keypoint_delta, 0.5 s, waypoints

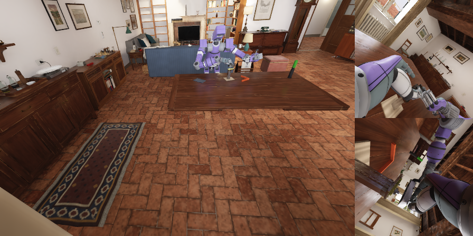R 657 607 1963, 18 5 -98, 98 0 18, 7, tips 15 33 124, 15 64 125, 7 45 63, -10 43 56. L 805 552 1960, -93 13 34, 35 2 94, 24, tips 15 -20 124, 15 -74 125, 6 -44 75, -10 -40 66. Base. Camera 1571, -3 59 81, 100 5 0

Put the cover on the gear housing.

R501512499504506501491505498t501512496i502488496m500500501r500500500 L500501500501499505498498496t500500500i500500500m500500501r500500500 B500500500
